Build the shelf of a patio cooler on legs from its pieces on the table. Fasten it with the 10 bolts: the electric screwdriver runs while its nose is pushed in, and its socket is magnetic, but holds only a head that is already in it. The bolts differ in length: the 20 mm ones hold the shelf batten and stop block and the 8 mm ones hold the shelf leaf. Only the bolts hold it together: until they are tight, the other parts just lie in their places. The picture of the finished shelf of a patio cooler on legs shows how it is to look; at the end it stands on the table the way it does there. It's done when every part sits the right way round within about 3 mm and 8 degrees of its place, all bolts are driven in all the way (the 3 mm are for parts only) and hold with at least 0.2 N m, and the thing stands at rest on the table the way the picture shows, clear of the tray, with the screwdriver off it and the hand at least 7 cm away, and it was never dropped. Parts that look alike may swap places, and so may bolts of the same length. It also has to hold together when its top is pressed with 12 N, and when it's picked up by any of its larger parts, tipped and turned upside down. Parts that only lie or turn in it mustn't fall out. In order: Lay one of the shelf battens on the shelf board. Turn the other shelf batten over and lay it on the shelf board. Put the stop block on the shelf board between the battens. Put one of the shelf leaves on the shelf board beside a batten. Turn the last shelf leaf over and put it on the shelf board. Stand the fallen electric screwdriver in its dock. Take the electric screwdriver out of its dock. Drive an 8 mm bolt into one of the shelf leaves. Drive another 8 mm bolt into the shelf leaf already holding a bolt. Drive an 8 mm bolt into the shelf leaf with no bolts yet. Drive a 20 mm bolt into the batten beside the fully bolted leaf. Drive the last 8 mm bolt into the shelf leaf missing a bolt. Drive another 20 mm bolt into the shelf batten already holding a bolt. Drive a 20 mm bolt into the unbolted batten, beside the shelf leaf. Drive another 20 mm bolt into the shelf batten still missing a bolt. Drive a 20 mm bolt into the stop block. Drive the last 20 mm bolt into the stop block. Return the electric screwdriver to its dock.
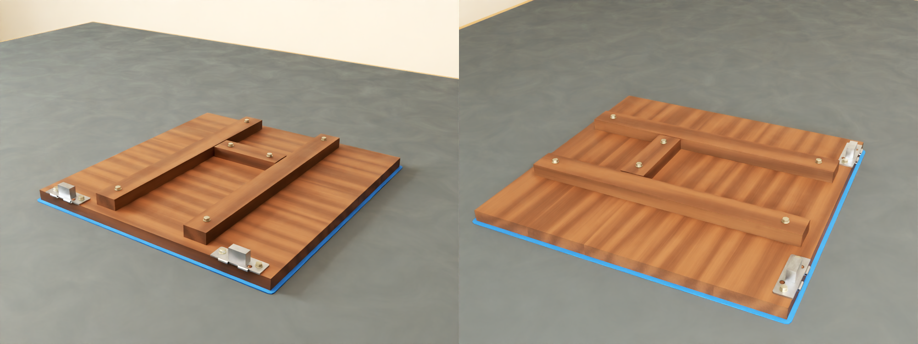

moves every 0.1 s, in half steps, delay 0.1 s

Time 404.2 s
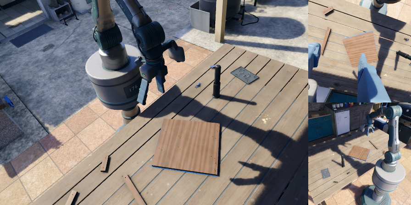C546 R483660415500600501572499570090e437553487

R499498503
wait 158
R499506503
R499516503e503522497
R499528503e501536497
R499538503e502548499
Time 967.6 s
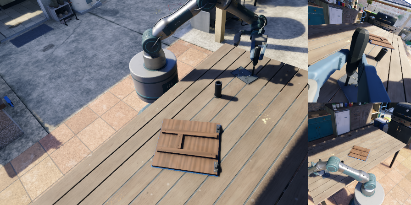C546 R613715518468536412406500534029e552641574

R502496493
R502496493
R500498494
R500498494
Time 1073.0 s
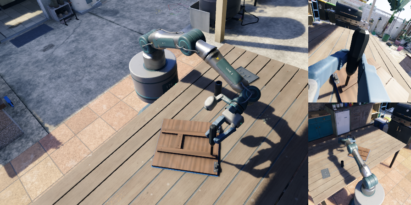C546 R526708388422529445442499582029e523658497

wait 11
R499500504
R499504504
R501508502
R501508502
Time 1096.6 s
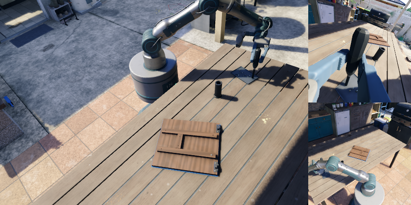C546 R611715513458536417410499544029e555645570

R503498503
R505498503
R504498505
R504498505
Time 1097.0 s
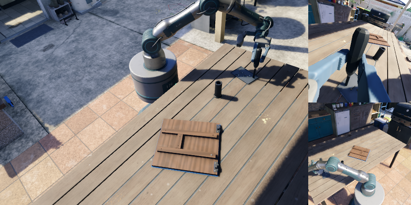C546 R613715514458536417410499544029e555647570

R504498505
R503498503
R501496504
R501494504
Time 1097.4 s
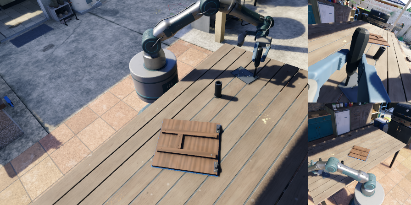C546 R614715515458536417410499544029e556648571

R503490501
R500482500
R498474501
R494476502501504497500
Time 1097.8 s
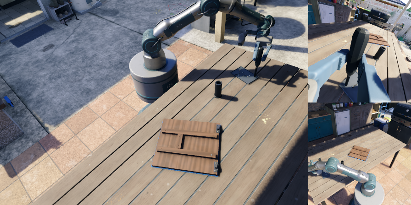C546 R615714515458536417410499544029e556648571

R491484503503508497500
R484494503505514496500
R479498507509520495500
R473502509512528492500
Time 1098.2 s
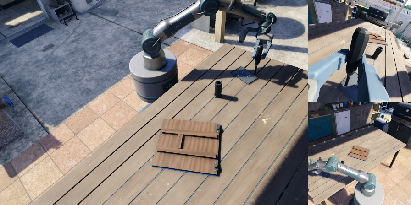C546 R614711516455539420413500549029e556647570

R472504510513532489500
R469504508513534489500
R470504510513534489500
R470504512511532488500
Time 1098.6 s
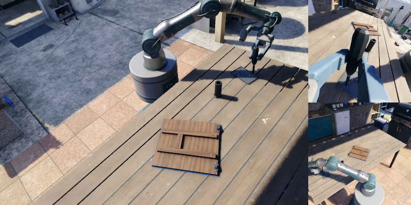C546 R609712518442549435426500567029e556649566

R470506512510532486500
R470506512510534486500
R472508510510534486500
R472508512509534484500
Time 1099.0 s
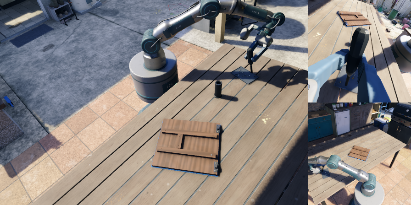C546 R603714520433559454443500582029e555648561

R472508512507534483500
R472506512507534483500
R472508512507532483500
R475508513505532484500
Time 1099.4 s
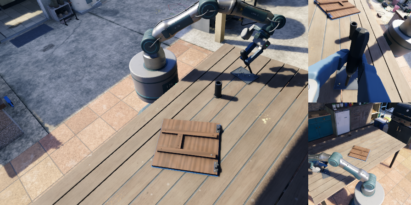C546 R598717523432569475465500594029e552644556

R477510512504534482500
R479512512502534482500
R476512510502532482500
R476512510501532483500
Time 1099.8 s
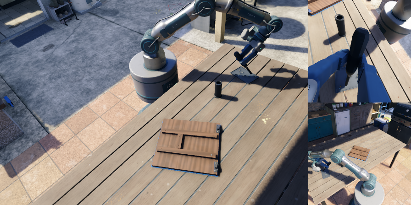C546 R593720525437577493489500599029e547637552

R478510510500532481500
R479510507498530482500
R479510507499528484500
R483506506498522488500
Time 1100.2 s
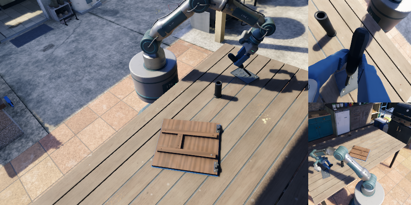C546 R589723527447584506512500599029e540629549

R489502504499516492500
R492500503499510496500
R496498499499504498500
hold
